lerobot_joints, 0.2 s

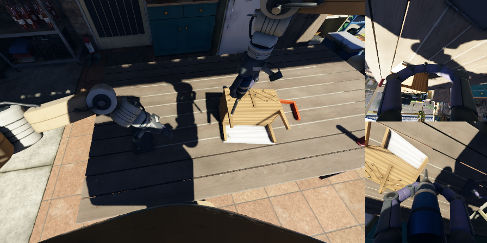R joints 115 12 -124 74 -68 31 31, 477 -200 311, 1 1 -100, -50 87 0, 23, tips 0 -21 145, 0 19 146. L joints 59 25 -78 92 -55 -25 2, 427 63 137, 25 -44 -86, 73 67 -13, 0, tips 0 7 130, 0 -6 131. Torso joints 593. Base. Head 0 55. Camera 91 0 691, 57 0 -82, 0 -100 0
{"right_j1.pos": 115.2, "right_j2.pos": 11.7, "right_j3.pos": -123.9, "right_j4.pos": 73.6, "right_j5.pos": -68.2, "right_j6.pos": 30.6, "right_j7.pos": 30.8, "right_grip.pos": 18, "right_thumb_x.pos": 0.0, "right_thumb_y.pos": -20.6, "right_thumb_z.pos": 145.4, "right_index_x.pos": 0.0, "right_index_y.pos": 18.5, "right_index_z.pos": 145.6, "left_j1.pos": 59.2, "left_j2.pos": 25.4, "left_j3.pos": -77.5, "left_j4.pos": 92.1, "left_j5.pos": -54.7, "left_j6.pos": -25.3, "left_j7.pos": 2.5, "left_grip.pos": 0, "left_thumb_x.pos": 0.0, "left_thumb_y.pos": 7.0, "left_thumb_z.pos": 129.9, "left_index_x.pos": 0.0, "left_index_y.pos": -6.3, "left_index_z.pos": 130.6, "t1.pos": 592.5, "forward.pos": 0.0, "left.pos": 0.0, "turn_left.pos": 0.0, "pan.pos": 0.0, "tilt.pos": 55.0}

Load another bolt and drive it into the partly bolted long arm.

{"right_j1.pos": 115.3, "right_j2.pos": 11.7, "right_j3.pos": -123.9, "right_j4.pos": 73.6, "right_j5.pos": -68.3, "right_j6.pos": 30.7, "right_j7.pos": 30.7, "right_grip.pos": 6, "right_thumb_x.pos": 0.0, "right_thumb_y.pos": -0.2, "right_thumb_z.pos": 137.0, "right_index_x.pos": 0.0, "right_index_y.pos": -12.5, "right_index_z.pos": 129.6, "left_j1.pos": 52.3, "left_j2.pos": 24.9, "left_j3.pos": -70.1, "left_j4.pos": 94.9, "left_j5.pos": -51.5, "left_j6.pos": -29.1, "left_j7.pos": 23.8, "left_grip.pos": 0, "left_thumb_x.pos": 0.0, "left_thumb_y.pos": 4.1, "left_thumb_z.pos": 128.0, "left_index_x.pos": 0.0, "left_index_y.pos": -1.5, "left_index_z.pos": 127.9, "t1.pos": 592.6, "forward.pos": 0.0, "left.pos": 0.0, "turn_left.pos": 0.0, "pan.pos": 0.0, "tilt.pos": 54.9}
